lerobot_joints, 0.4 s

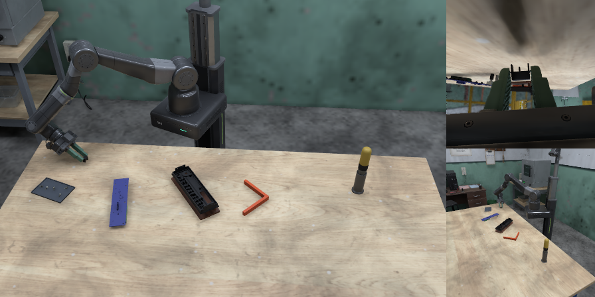R joints 38 72 55 36 94 27, 505 -251 34, -7 81 -58, -98 -17 -11, 24. Torso joints 459. Base. Camera 1584 1017 1344, -68 -37 -64, -46 89 -2
{"j1.pos": 38.4, "j2.pos": 72.5, "j3.pos": 55.3, "j4.pos": 36.0, "j5.pos": 94.3, "j6.pos": 27.3, "grip.pos": 21, "t1.pos": 458.8, "forward.pos": 0.0, "left.pos": 0.0, "turn_left.pos": 0.0}

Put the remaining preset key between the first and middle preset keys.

{"j1.pos": 39.8, "j2.pos": 69.0, "j3.pos": 60.9, "j4.pos": 39.0, "j5.pos": 87.5, "j6.pos": 9.3, "grip.pos": 0, "t1.pos": 458.9, "forward.pos": -0.1, "left.pos": 0.1, "turn_left.pos": 0.0}
